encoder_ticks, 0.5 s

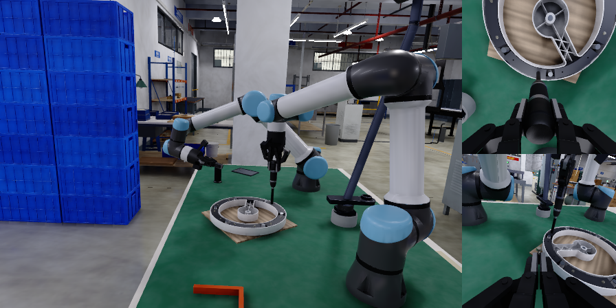R joints -3 46 66 35 72 -4, 538 -238 159, -91 35 -22, 32 94 14, 2. L joints 51 8 101 109 90 -79, 290 -77 212, 0 -1 -100, 77 -64 0, 29. Camera 462 1150 542, 1 -97 -23, -100 -2 3
2015,2575,2798,2448,2872,2000,2,2626,2144,3198,3292,3069,1151,29

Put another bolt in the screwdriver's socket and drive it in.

2051,2683,2653,2270,2731,2051,0,2626,2145,3206,3303,3071,1151,0
